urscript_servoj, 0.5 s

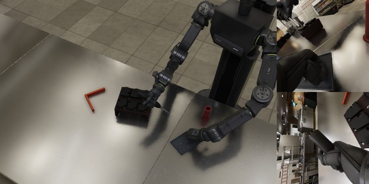R joints 38 4 -25 78 0 -33 150, 733 -47 225, 72 64 24, 62 -45 -65, 0, tips 31 55 86, 17 30 60, 4 28 60, -7 25 56, -18 25 53. L joints 68 28 -89 47 122 -58 -70, 595 164 0, -12 -4 -99, -27 96 0, 0, tips 15 -33 90, 16 -44 91, 5 -37 56, -8 -34 50, -18 -33 46. Torso joints 688. Base. Camera 1361 515 1326, -45 -46 -76, -71 71 0
servoj([0.6569, 0.0681, -0.4293, 1.3590, 0.0050, -0.5775, 2.6211]) # right
rq_move(255) # right
set_thumb([0.031, 0.055, 0.086]) # right
set_index([0.017, 0.030, 0.060]) # right
set_middle([0.004, 0.028, 0.060]) # right
set_ring([-0.007, 0.025, 0.056]) # right
set_little([-0.018, 0.025, 0.053]) # right
servoj([1.1785, 0.4955, -1.5481, 0.8198, 2.1219, -1.0114, -1.2289]) # left
rq_move(255) # left
set_thumb([0.015, -0.033, 0.090]) # left
set_index([0.016, -0.044, 0.091]) # left
set_middle([0.005, -0.037, 0.056]) # left
set_ring([-0.008, -0.034, 0.050]) # left
set_little([-0.018, -0.033, 0.046]) # left
set_torso([0.688])
set_base([0.000, 0.000, 0.0000])

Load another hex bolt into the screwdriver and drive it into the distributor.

servoj([0.6586, 0.0690, -0.4306, 1.3622, 0.0075, -0.5859, 2.6199]) # right
set_thumb([0.029, 0.060, 0.083]) # right
set_index([0.018, 0.037, 0.046]) # right
set_middle([0.005, 0.037, 0.049]) # right
set_ring([-0.009, 0.037, 0.043]) # right
set_little([-0.018, 0.034, 0.037]) # right
servoj([1.1931, 0.5140, -1.5481, 0.8577, 2.1119, -1.0124, -1.2012]) # left
set_thumb([0.015, -0.035, 0.089]) # left
set_index([0.016, -0.041, 0.090]) # left
set_ring([-0.008, -0.035, 0.049]) # left
set_little([-0.018, -0.034, 0.045]) # left
set_base([0.000, 0.000, -0.0002])
